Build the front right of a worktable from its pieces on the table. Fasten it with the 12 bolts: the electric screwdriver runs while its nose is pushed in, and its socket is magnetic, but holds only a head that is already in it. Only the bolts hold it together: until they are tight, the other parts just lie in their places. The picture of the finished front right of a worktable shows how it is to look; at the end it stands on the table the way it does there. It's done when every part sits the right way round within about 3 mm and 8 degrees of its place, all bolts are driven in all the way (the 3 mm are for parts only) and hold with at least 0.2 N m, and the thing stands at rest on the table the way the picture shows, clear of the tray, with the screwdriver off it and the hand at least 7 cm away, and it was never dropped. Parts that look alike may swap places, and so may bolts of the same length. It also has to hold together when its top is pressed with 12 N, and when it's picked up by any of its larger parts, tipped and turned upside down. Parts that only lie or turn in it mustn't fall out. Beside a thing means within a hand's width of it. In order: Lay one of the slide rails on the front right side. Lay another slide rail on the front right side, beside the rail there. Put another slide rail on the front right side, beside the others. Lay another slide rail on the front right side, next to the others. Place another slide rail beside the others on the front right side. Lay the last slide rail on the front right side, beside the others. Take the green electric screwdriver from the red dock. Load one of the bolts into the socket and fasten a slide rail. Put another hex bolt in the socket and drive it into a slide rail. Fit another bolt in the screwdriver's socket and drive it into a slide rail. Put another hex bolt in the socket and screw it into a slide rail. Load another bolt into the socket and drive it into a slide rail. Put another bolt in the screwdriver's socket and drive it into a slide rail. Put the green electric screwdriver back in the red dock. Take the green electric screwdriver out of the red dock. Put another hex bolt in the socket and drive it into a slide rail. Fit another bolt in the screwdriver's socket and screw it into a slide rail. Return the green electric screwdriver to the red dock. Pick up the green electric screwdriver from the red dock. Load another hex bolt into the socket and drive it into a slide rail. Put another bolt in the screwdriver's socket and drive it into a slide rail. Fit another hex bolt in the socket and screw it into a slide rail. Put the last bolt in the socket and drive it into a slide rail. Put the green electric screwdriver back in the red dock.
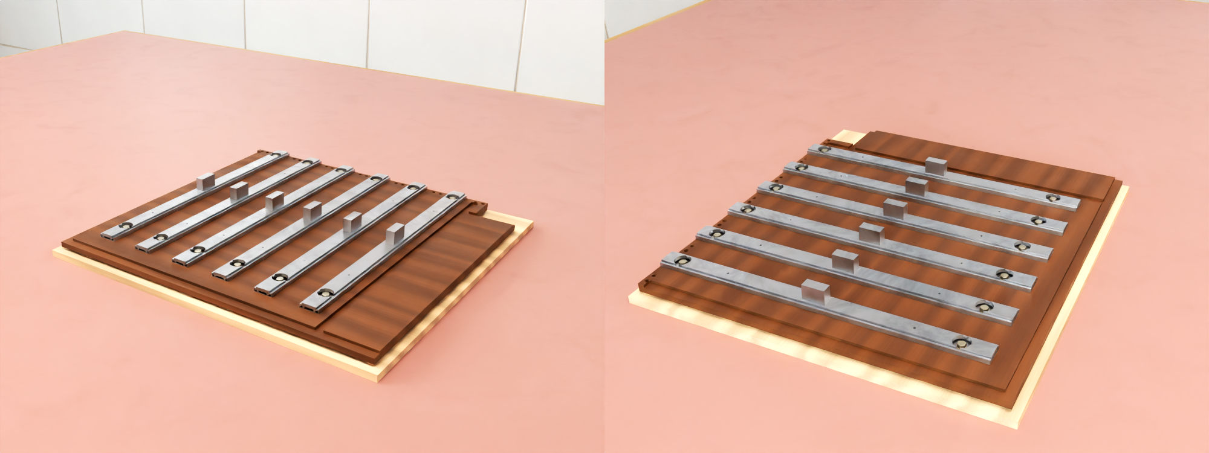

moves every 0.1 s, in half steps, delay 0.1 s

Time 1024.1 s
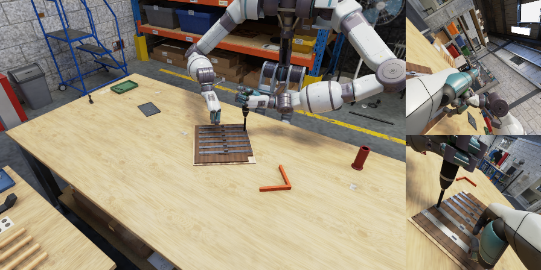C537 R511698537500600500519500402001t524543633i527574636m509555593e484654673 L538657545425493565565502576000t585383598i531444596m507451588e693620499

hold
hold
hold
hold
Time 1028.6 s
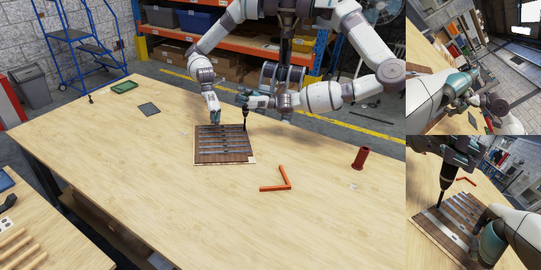C537 R511698537500600500519500402001t524543633i527574636m509555593e484654673 L538658545425493565565502576000t585383598i531444596m507451588e693619499

hold
hold
hold
hold
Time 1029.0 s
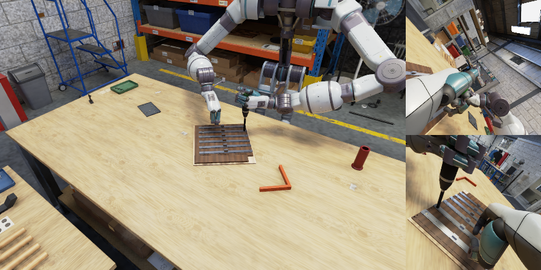C537 R511698537500600500519500402001t524543633i527574636m509555593e484654673 L538658545424493565565502576000t585383598i531444596m507451588e693620499

hold
L503500497
L505496495
L503496495
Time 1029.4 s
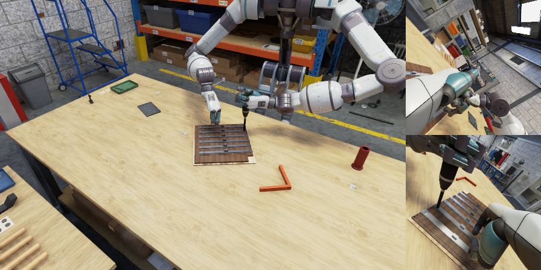C537 R511698537500600500519500402001t524543633i527574636m509555593e484654673 L538658545424493565565502576000t585383598i531444596m507451588e693619499

L503498497
L502498498
hold
hold
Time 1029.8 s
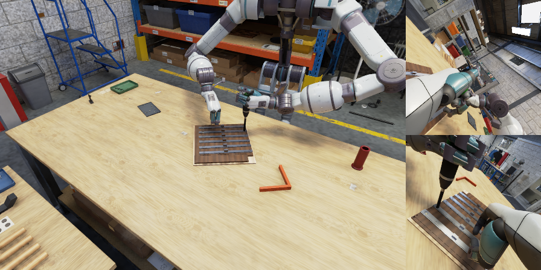C537 R510698537500600500519500402001t524543633i527574636m509555593e484654673 L539657544425491565565502576000t585383598i531444596m507451588e694619499

hold
hold
hold
hold
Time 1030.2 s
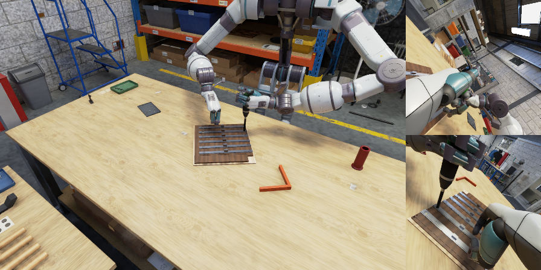C537 R510698537500600500519500402001t524543633i527574636m509555593e484654673 L539657544425491565565502576000t585383598i531444596m507451588e693619499

hold
hold
hold
hold
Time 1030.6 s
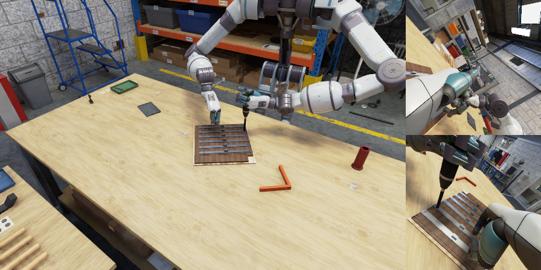C537 R510698537500600500519500402001t524543633i527574636m509555593e484654673 L539657544425491565565502576000t585383598i531444596m507451588e693619499

hold
hold
hold
hold
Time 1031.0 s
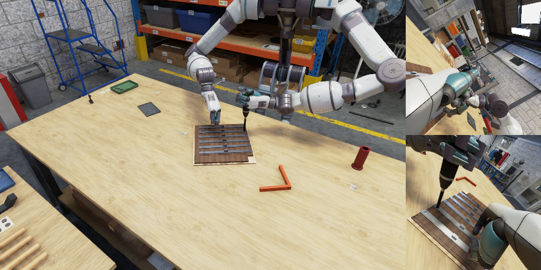C537 R510698537500600500519500402001t524543633i527574636m509555593e484654673 L539657544425491565565502576000t585383598i531444596m507451588e693619499

hold
L500502502
L498506502
L497508503
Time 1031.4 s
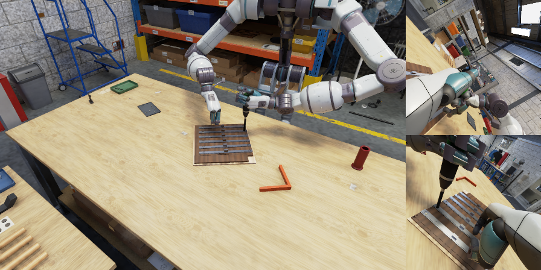C537 R510698537500600500519500402001t524543633i527574636m509555593e484654673 L539657544425491565565502576000t585383598i531444596m507451588e693619499

L498508502
L500506502
hold
hold
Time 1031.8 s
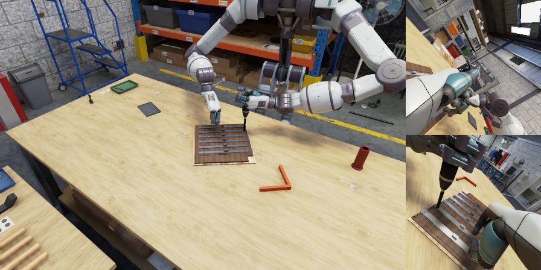C537 R511698537500600500519500402001t524543633i527574636m509555593e484654673 L538658545425492565565502576000t585383598i531444596m507451588e693620499

Li500501496
hold
hold
L502502500
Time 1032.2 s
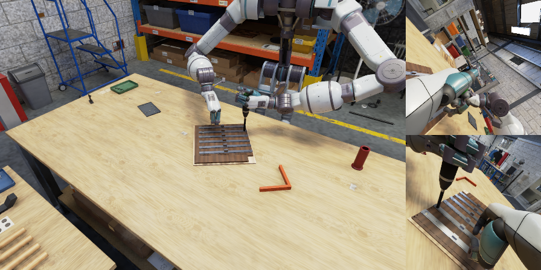C537 R511698537500600500519500402001t524543633i527574636m509555593e484654673 L538658545424492565565502576000t585384598i531445596m507451588e693620499

L502498498
L503496497
L503498497
L502498498
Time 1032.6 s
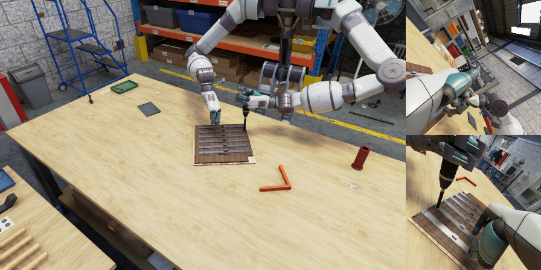C537 R510698537500600500519500402001t524543633i527574636m509555593e484654673 L539657544425492565565502576000t585384598i531445596m507451588e694619499

hold
hold
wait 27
L500500500
L498504502
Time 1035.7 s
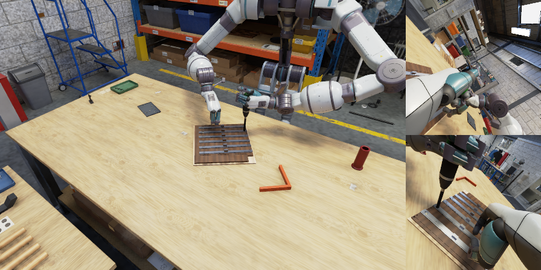C537 R510698537500600500519500402001t524543633i527574636m509555593e484654673 L539657544425491565565502576000t585384598i531445596m507451588e694619499

L498506502
L498508502
L498508502
hold
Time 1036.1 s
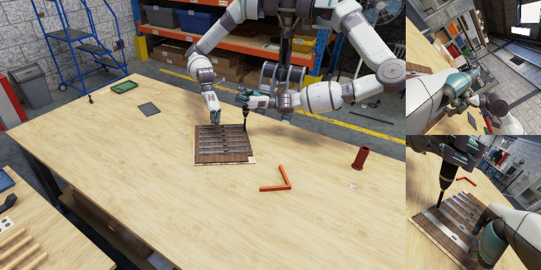C537 R511698537500600500519500402001t524543633i527574636m509555593e484654673 L538658545425492565565502576000t585384598i531445596m507451588e693620499

hold
hold
L500500498
L501496496
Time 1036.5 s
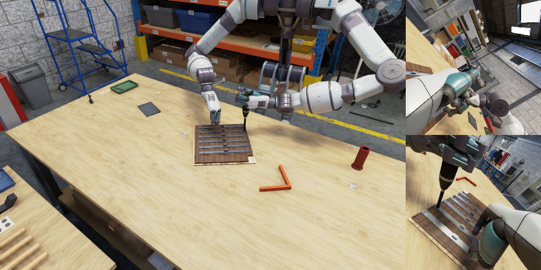C537 R511698537500600500519500402001t524543633i527574636m509555593e484654673 L538658545424493565565502576000t585384598i531445596m507451588e693620500

L503496495
L503496497
L502494498
L500490500
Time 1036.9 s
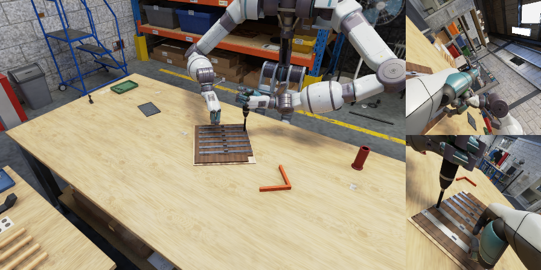C537 R510698537500600500519500402001t524543633i527574636m509555593e484654673 L539657544425491565565501576000t585383598i531445596m507451588e694619499

L500488500
L500490500e499490496
hold
hold
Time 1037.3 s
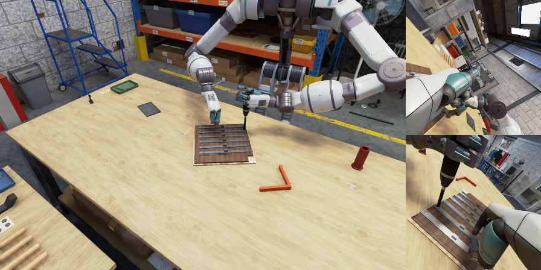C537 R510698537500600500519500402001t524543633i527574636m509555593e484654673 L539655544425491565565502576000t585383598i531445596m507451588e694619499

hold
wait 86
R495500503 L500496500
R478500511500502500500 L502490500
R458502522 L502480500
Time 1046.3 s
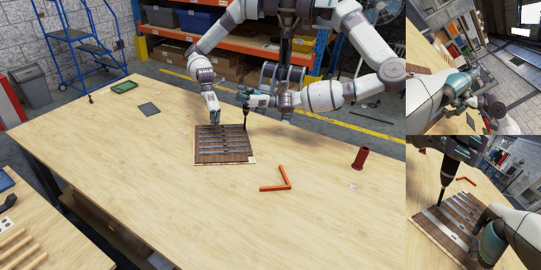C537 R510698537500600500519500402001t524543633i527574636m509555593e484654674 L539655544425491565565502576000t585383598i531445596m507451588e694618499

R439502530500502498500 L498470500500498500500
R426502535500504498500 L491466498504498501500
R415500539500504498500 L477474491512494508500
R407498543500504498500 L462480488518490515500e462532504
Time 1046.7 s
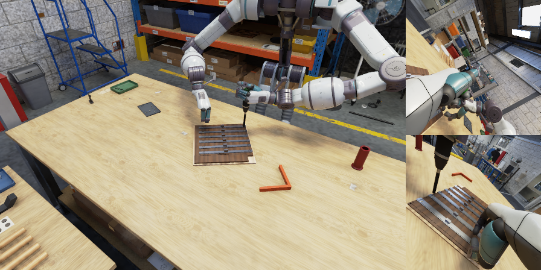C537 R496698544501600500517500401001t524543633i527574636m509555593e479647681 L537649543424488564564500577000t585383598i531445596m507451588e695617499

R404500546500506498500 L454492488522488516500
R404498546500506498500 L449494485524486517500
R402498548500504498500 L452496486526486517500
R402496548500504498500 L453494490526486517500e443556521
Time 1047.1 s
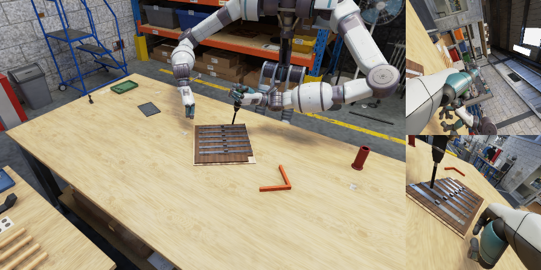C537 R475698554502600499513499401001t524543633i527574636m509555593e473635691 L528646540422468554558495581000t585383598i531445596m507451588e686626501

R406498545502506498500e486456530 L453494490526484517500
R411502542 L450492488526484517500
R413504542500504500500 L448492489526486517500
R411504544500506500500 L446492489526486517500
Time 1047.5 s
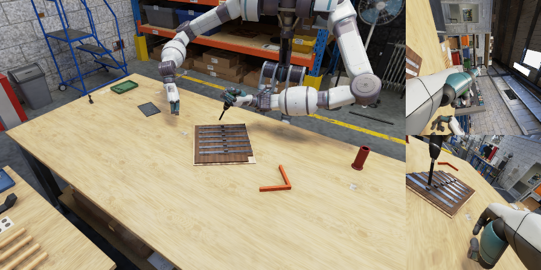C537 R455697563504600499511499401001t524543633i527574636m509555593e470624697 L518644536423449538551486585000t585383598i531445596m507451587e674637505

R408504547500506498500 L444494490526484517500e430552536
R408504547502504498500 L445496492526484517500
R406504545502504500500 L446496489527486519500
R406504546500506500500 L448496487529486518500
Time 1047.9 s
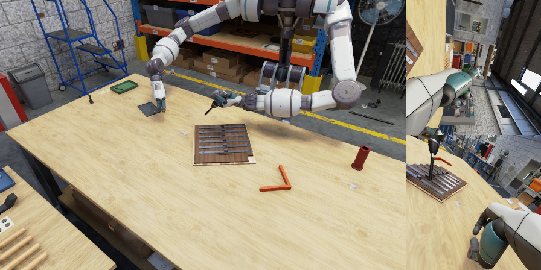C537 R436698573505600499507499400001t524543633i527574636m509555593e468618701 L506642533428434520545476586000t585383598i531445596m507451587e660648512

R408502545500506498500 L448492485528486516500
R408502545 L448490487526486517500e426534545
R405504544502504500500 L448490487526486517500
R413514540502506500500 L453490490526486515500
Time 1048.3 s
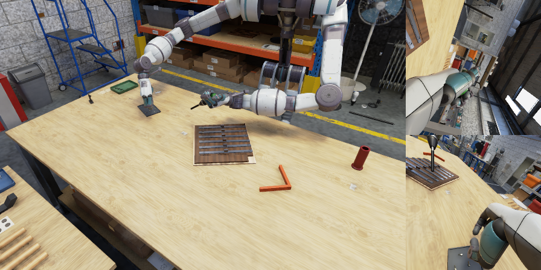C537 R415699583506600498503498400001t524543633i527574636m509555593e468618700 L496640529437423499541466584000t585383598i531445596m507451587e645656522

R437532528 L459492493523488513500
R465546518 L466492495519492510500
R487546507 L475494497514494507500
R498532502 L485494497509496504500
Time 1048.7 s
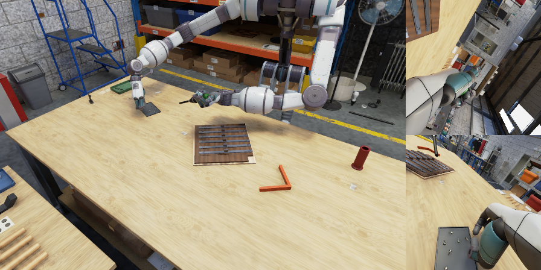C537 R403706589507600499501498400001t524543633i527574636m509555593e468624695 L488639526445418484539457582000t585383598i531445596m507451587e633661530

R502516500 L494496499
hold
R502500500 L500498500502500500500
hold
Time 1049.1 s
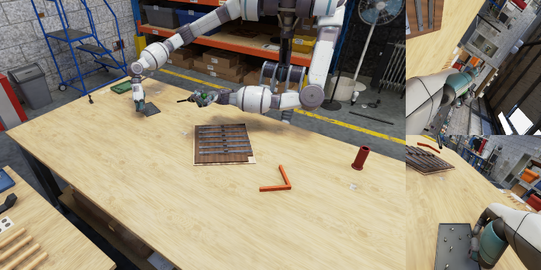C537 R403709588507600499501499400001t524543633i527574636m509555593e469626694 L487639526446418481539456581000t585383598i531445596m507451587e630661533

hold
L500498500502500502500
hold
hold
hold
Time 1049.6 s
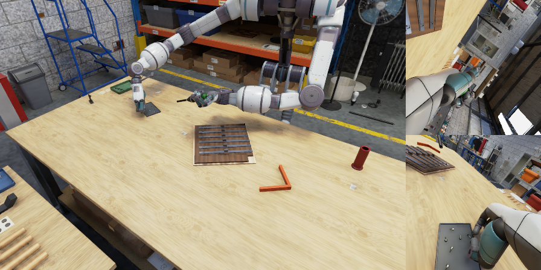C537 R404709588506600499501499400001t524543633i527574636m509555593e469626694 L487639526447418480539455581000t585383598i531445596m507451587e630662533

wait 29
R511502495
R525504490
R523506493
R508506498t500501500i500499500
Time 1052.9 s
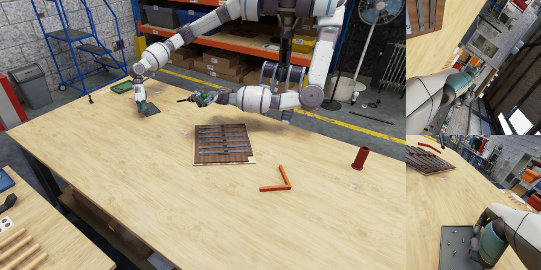C537 R407710587507600499501499400001t524543633i527574636m509555593e470627695 L487639526447418480539455581000t585383598i531445596m507451587e630662533

R500506502t500503499i500498499m500500499
R500506502t501505498i501496498m500500496
Rt500501500i500499500m499500500
hold
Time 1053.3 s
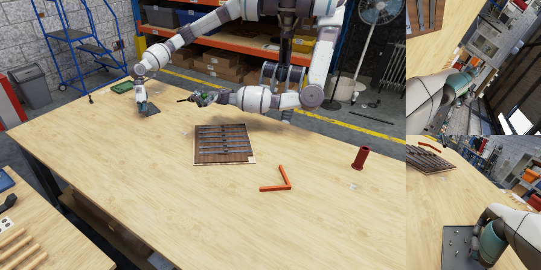C537 R407711587506600499501499400000t525546632i527571634m509555591e470627695 L487639526447418480539455581000t585383598i531445596m507451587e630662533

R500500500500490500500m500500502
R500500502500478500500
R500500502500470500500t500499500
R500498502500468500500 L498498500
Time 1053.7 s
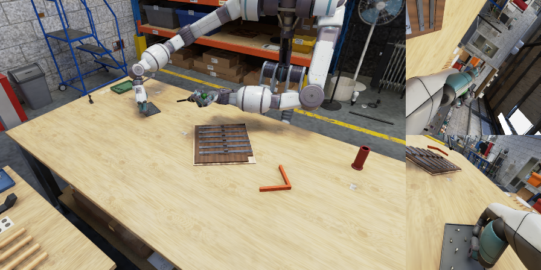C537 R407711588506600499512499401000t524545633i527572635m509555593e470628693 L487639526447418480539455581000t585383598i531445596m507451587e630662533

R498498500500468500500
R498498502500468498500
R500500502502468498500
R500500502502470500500
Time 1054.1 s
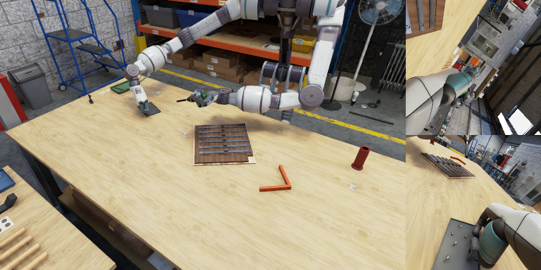C537 R407711588507600500535498406000t524544633i527572635m509555593e469630686 L487639526447418480539455581000t585383598i531445596m507451587e630662533

R498500502502470500500
R498500502502470500500
R498500500500476500500
R500500500500484500500
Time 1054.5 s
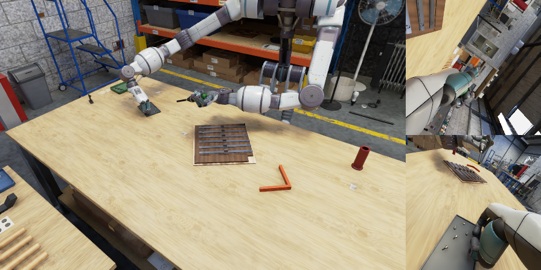C537 R407711589506600502555498416000t524544633i527572635m509555593e467631678 L487639526447418480539455581000t585383598i531445596m507451587e630662533

R500498502502492500500
R500494500t500499500i500501500
R493492497500508500500
R487490497500518500500i500501500
